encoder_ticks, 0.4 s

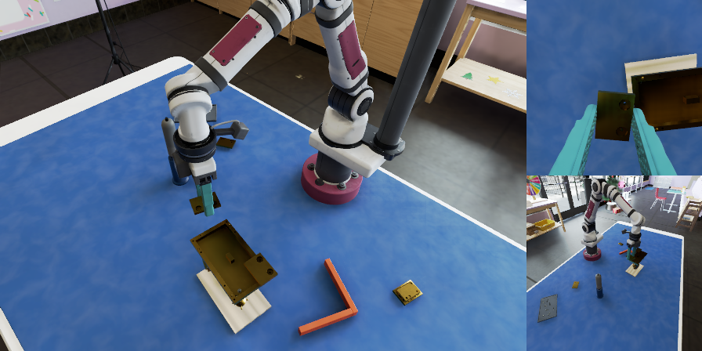R joints 9 22 98 -20 71 -6, 391 -68 200, 0 -1 -100, 39 92 -1, 37. Camera 628 296 724, -51 -46 -73, -68 73 2
2156,2299,3161,1815,2860,1980,37

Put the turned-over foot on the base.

2119,2353,3093,1815,2872,2480,27
